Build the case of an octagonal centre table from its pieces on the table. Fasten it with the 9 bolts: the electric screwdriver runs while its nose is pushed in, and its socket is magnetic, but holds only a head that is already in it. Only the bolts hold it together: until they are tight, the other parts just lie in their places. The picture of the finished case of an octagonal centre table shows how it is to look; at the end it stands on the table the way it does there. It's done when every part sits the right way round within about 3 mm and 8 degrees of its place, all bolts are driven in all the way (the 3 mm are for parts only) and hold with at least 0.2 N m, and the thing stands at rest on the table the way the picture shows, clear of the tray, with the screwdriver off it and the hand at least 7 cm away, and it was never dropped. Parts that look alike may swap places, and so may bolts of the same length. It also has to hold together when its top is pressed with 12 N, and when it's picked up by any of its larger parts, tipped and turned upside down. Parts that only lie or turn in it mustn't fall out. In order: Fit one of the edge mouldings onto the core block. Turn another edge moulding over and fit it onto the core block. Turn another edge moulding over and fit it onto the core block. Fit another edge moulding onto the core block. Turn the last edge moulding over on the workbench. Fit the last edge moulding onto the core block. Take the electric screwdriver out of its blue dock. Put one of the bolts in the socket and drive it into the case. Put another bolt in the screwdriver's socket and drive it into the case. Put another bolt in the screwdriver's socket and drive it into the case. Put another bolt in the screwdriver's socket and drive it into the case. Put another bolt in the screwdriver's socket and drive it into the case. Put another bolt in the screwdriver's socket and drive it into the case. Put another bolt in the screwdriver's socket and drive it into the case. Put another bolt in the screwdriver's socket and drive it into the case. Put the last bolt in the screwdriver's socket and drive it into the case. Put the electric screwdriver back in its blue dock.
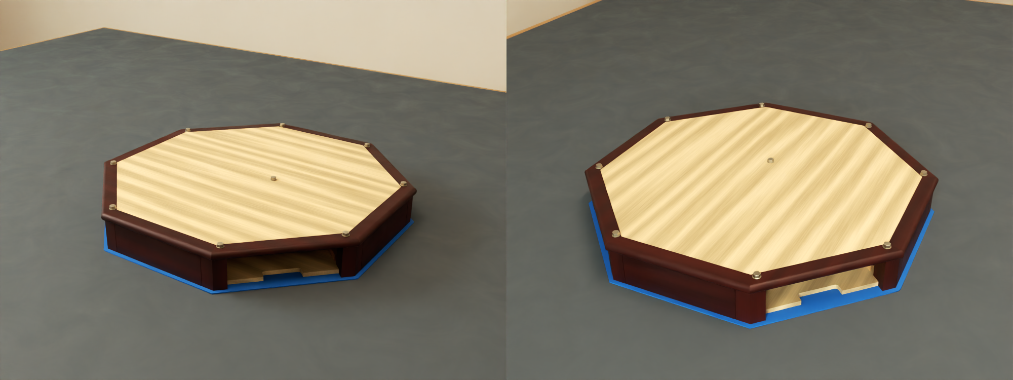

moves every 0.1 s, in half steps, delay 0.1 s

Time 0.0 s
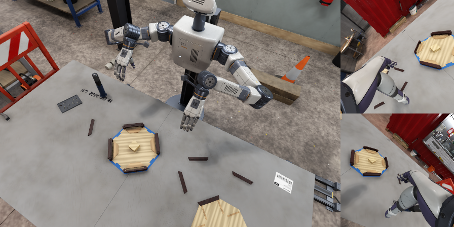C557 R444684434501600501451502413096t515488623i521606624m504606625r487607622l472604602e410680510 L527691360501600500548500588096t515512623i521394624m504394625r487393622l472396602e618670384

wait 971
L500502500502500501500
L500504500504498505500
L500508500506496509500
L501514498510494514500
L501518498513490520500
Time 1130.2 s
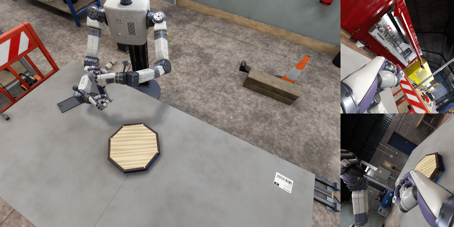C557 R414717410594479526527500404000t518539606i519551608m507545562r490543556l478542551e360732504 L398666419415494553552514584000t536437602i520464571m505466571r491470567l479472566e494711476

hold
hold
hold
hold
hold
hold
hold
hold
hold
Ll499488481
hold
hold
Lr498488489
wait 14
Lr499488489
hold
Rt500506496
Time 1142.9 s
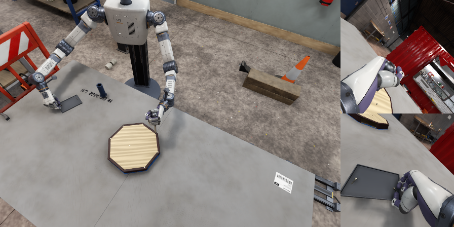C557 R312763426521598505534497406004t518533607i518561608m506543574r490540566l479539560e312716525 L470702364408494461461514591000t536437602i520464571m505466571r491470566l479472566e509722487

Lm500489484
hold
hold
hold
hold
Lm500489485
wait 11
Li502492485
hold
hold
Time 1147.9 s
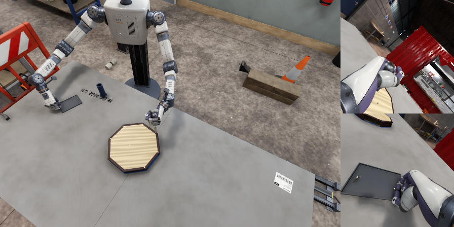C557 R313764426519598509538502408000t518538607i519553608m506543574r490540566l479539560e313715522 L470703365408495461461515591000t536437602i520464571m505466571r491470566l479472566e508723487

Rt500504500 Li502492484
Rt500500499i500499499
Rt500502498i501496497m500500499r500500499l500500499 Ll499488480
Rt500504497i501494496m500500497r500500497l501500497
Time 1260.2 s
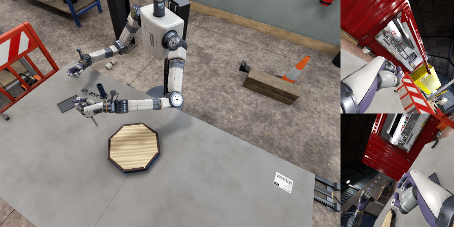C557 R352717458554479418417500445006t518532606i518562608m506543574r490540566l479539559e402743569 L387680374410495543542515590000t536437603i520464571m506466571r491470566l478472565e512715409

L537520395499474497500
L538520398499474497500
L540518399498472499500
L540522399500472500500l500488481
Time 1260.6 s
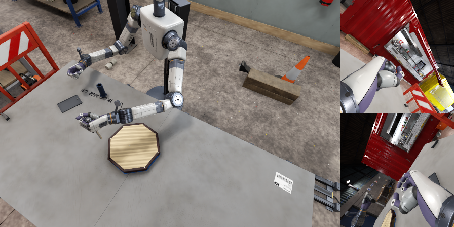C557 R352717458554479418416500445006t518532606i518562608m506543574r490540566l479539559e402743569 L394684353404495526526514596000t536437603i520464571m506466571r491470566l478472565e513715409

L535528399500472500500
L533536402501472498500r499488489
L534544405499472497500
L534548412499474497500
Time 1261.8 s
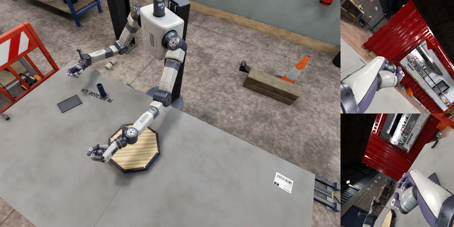C557 R352717458554479418416500445006t518532606i518562608m506543574r490540566l479539559e402743569 L407702317400494494493514599000t536437602i520464571m506466570r491470566l479471565e495720416

L500498500
hold
hold
hold
Ll498488482
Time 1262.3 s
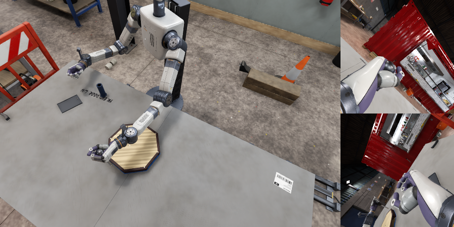C557 R352717458554479418417500445006t518532606i518562608m506543574r490540566l479539559e402743569 L407702317400495493492514599000t536437602i520464571m506466570r491470566l479471565e496720416

hold
hold
hold
Ll499488482
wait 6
Lm499489486r498488490
hold
hold
hold
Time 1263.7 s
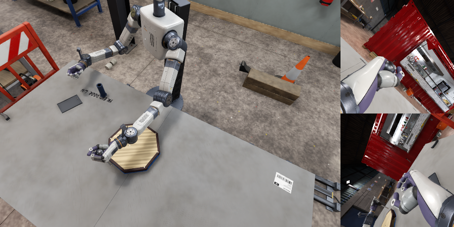C557 R352717458554479418417500445006t518532606i518562608m506543574r490540566l479539559e402743569 L407702317400495493492514599000t536437602i520464571m505466571r491470566l478471565e496720416

hold
hold
hold
hold
Lm500489485l500488482
Lr499488489
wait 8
Ll499488482
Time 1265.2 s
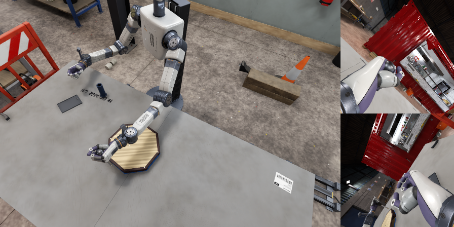C557 R352717458554479418417500445006t518532606i518562608m506543574r490540566l479539559e402743569 L407702317400495493492514599000t536437602i520464571m505466571r491470566l479471565e496720416

hold
Lm500489485
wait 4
Ll498488482
Lr499489489
hold
hold
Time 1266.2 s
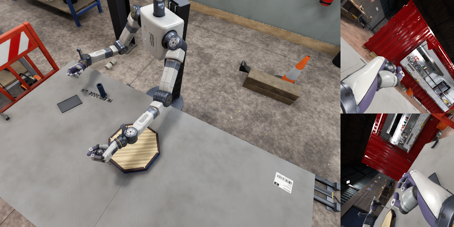C557 R352717458554479418417500445006t518532606i518562608m506543574r490540566l479539559e402743569 L407702317400495493492514599000t536437602i520464571m505466570r491470566l478471565e496720416

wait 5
Ll499488481
hold
hold
Lr498488489
hold
hold
hold
Lm500489486l500488482
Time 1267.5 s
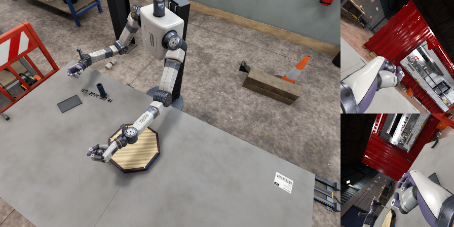C557 R352717458554479418417500445006t518532606i518562608m506543574r490540566l479539559e402743569 L407702317400495493492514599000t536437602i520464571m505466570r491470566l479472565e496720416

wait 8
Ll499488482
hold
Lr499488490
hold
hold
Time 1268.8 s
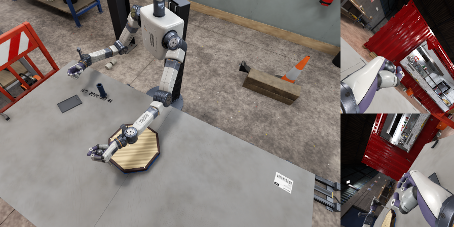C557 R352717458554479418417500445006t518532606i518562608m506543574r490540566l479539559e402743569 L407702317400495493492514599000t536437602i520464571m506466570r491470566l479471565e496720416

L502506501
L503520502
L505532503
L502532504
L501524506
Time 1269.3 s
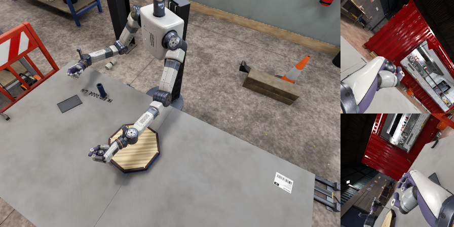C557 R352717458554479418417500445006t518532606i518562608m506543574r490540566l479539559e402743569 L408706318400495493492514599000t536437602i520464571m506466571r491470566l479471565e495721417

L503510507
L506502506r499488489
L507498507l498488482
hold
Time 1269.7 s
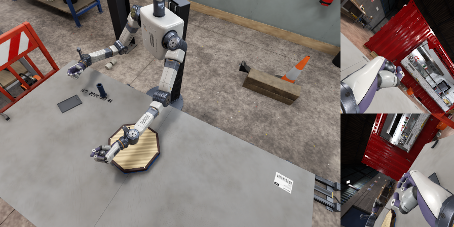C557 R352717458554479418417500445006t518532606i518562608m506543574r490540566l479539559e402743569 L409709319400495493492514599000t536437602i520464571m506466571r491470566l479471565e495723419

L500498500
L495486497
L497460498
L512448493
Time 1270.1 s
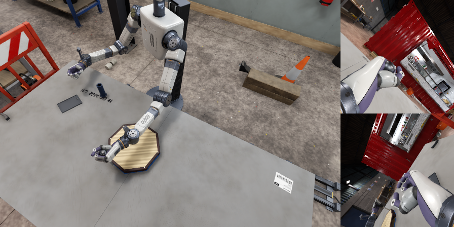C557 R352717458554479418417500445006t518532606i518562608m506543574r490540566l479539559e402743569 L409708319400494493492514599000t536437602i520464571m506466570r491470566l478471565e495724419

R502498501 L536456485e549480472
L556478477l499488481
L567490475
L565498478r498489489
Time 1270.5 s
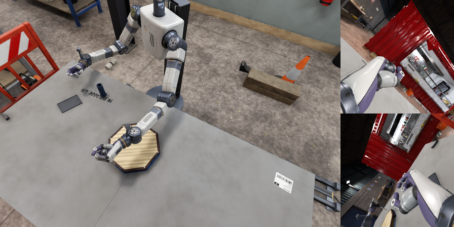C557 R352717458554479418417500445006t518532606i518562608m506543574r490540566l479539559e402743569 L414701317400495493492514599000t536437602i520464571m506466570r491470566l478471565e503721414

L553504482
L537508488
L516504494
hold
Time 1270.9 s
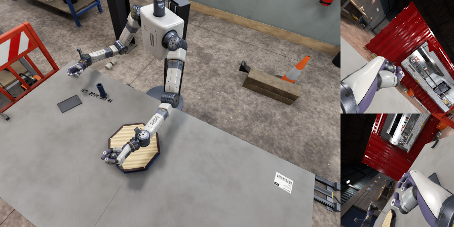C557 R352717458554479418417500445006t518532606i518562608m506543574r490540566l479539559e402743569 L425701313400495493492514599000t536437602i520464571m506466570r491470566l479472565e508721414

L500498500
Ll500488482
hold
Lr499488489
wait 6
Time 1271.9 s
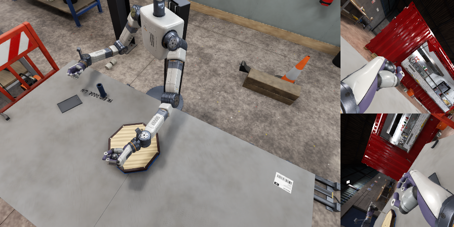C557 R352717458554479418417500445006t518532606i518562608m506543574r490540566l479539559e402743569 L426702312400495493492514599000t536437602i520464571m506466570r491470566l479471565e508721414

Ll499488482
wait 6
Lr498488490
hold
Ll498488482
hold
hold
hold
hold
hold
Ll499488482
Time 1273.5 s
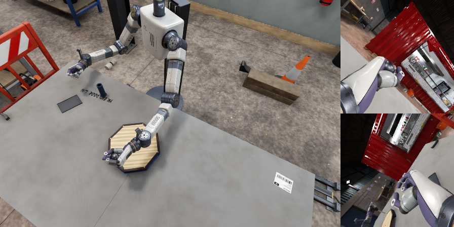C557 R352717458554479418417500445006t518532606i518562608m506543574r490540566l479539559e402743569 L426702312400495493492514599000t536437602i520464571m506466571r491470566l478471565e508721414

hold
hold
Lr499488489
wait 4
Ll500488481
hold
hold
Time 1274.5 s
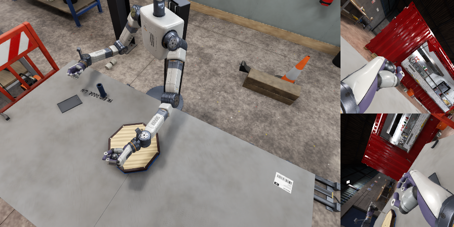C557 R352717458554479418417500445006t518532606i518562608m506543574r490540566l479539559e402743569 L426702312400495493492514599000t536437602i520464571m506466570r491470566l479471565e508721414

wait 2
L500500500
L499502497
L499502497
L498502499m499489486
L499502502l499488482
